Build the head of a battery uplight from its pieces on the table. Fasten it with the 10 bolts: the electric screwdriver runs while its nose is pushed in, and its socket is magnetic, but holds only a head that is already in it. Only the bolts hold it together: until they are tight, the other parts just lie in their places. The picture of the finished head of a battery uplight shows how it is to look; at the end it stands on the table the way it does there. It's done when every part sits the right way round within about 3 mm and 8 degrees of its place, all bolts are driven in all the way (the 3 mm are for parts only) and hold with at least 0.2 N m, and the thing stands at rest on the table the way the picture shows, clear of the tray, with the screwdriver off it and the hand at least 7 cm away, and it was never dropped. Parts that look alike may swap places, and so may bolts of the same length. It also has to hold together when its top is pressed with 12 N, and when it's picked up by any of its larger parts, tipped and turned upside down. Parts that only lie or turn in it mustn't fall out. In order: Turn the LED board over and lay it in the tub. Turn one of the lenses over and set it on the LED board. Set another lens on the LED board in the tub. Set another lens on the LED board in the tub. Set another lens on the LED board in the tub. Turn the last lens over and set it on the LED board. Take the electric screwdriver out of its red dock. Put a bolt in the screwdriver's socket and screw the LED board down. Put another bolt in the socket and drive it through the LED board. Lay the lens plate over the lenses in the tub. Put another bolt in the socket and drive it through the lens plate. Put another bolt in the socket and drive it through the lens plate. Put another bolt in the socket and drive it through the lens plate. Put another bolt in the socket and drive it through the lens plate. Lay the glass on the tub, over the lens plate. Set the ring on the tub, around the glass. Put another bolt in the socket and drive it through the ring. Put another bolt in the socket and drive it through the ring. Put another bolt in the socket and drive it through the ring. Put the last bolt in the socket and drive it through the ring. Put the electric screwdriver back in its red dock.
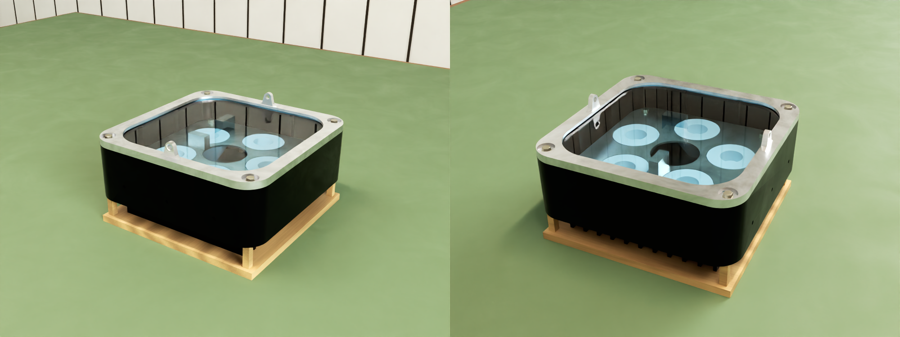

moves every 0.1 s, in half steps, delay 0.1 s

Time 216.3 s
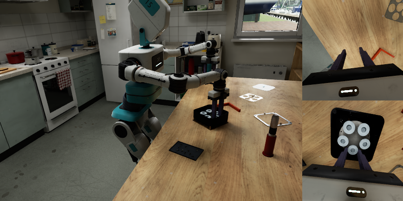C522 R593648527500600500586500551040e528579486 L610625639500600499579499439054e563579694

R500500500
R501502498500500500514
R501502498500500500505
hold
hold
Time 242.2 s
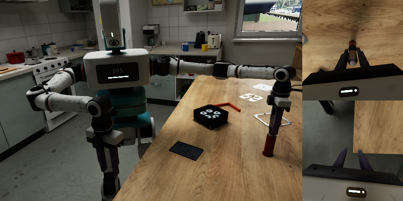C522 R456632399499600501587501451045e389571435 L633631451499600500474499403035e589573512

L500500500500500500464
hold
hold
hold
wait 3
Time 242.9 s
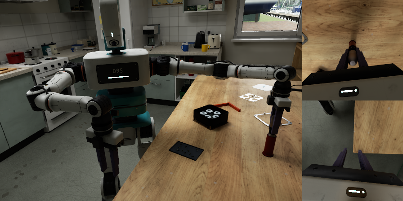C522 R456632399499600501587501451045e389571435 L633631451499600500474499403029e589573512

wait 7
L500500500500500500515
L500500500500500500507
hold
hold
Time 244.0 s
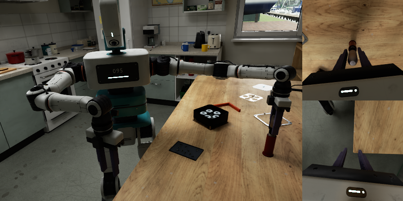C522 R456632399499600501587501451045e389571435 L633631451499600500474499403044e589573512

hold
hold
hold
L500500500500494500500
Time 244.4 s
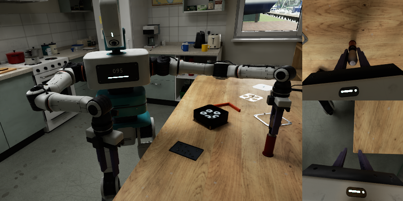C522 R456632399499600501587501451045e389571435 L633631451499600500474499403036e589573512

L500500500500488500500
L500500500500484500500
L500500500500484500500
L500500500500488500500
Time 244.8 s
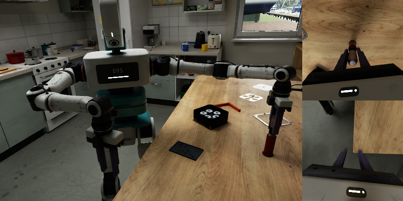C522 R456632399499600501587501451045e389571435 L633631452499600499485499401036e589573512

hold
hold
L500500500500500500464
hold
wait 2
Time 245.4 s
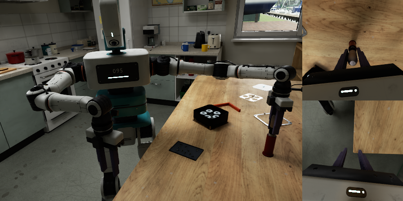C522 R456632399499600501587501451045e389571435 L633631452499600500487499401030e589573512

hold
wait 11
L500496500
L500492500
L500486500
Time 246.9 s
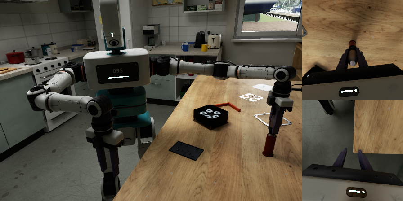C522 R456632399499600501587501451045e389571435 L633630452499600500487499401029e589573512

L500476500
L500460500
L498448499
L498438499
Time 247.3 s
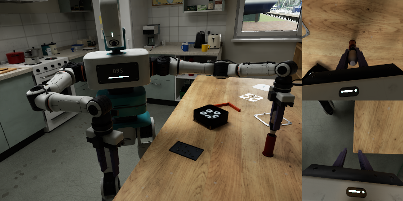C522 R456632399499600501587501451045e389571435 L633623451499600499487499401029e588571510

L500430500
L500426500
L499428502
L496428500e493462480
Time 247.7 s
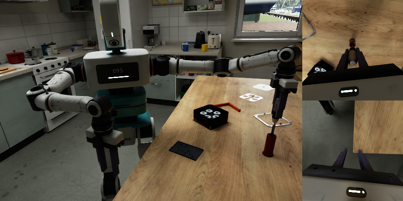C522 R456632399499600501587501451045e389571435 L633607452499600499487499401029e587566505

L487432495e494456490
L470444493e500462509
L450464491e507476529
L430486492e510492540
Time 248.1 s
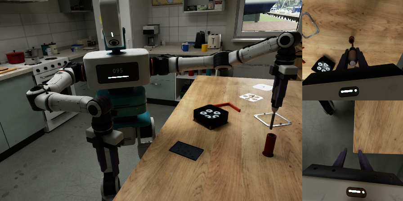C522 R456632399499600501587501451045e389570435 L627595450500600500487500401029e587558507

L411500488
L401508485
L398508483
L399510484e501504510
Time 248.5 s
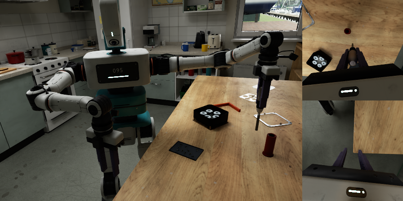C522 R456632399499600501587501451045e389570435 L606596447500600500487500401029e589560513

L401510485
L399510484
L398512486
L401510485
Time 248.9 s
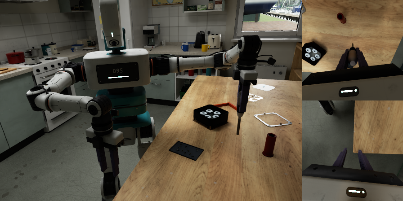C522 R456632399499600501587501451045e389571435 L585599444500600500487500401029e589561513

L406506485
L415504484e493494476
L430504487
L450502491
